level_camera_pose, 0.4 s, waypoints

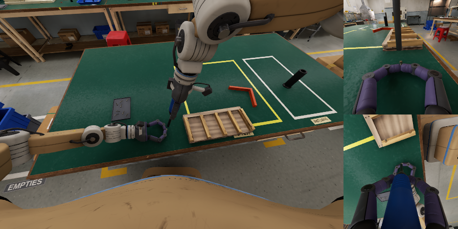R 7 349 242, -18 98 -3, -17 -6 -98, 24, tips 0 -20 146, 0 21 147. L -22 502 234, 96 22 16, 16 0 -99, 0, tips 0 7 129, 0 -6 130. Base. Head 0 57. Camera 514, 0 84 54, 100 0 0
R502587311482598497483494402024t500500500i500500500 L495626309596522516516500401000t500500500i500500500 B500500500 E500500

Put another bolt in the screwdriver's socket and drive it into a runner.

R502587311482598497483494402010t500527486i500461478 L496626308597519517517500401000t500498499i500505497
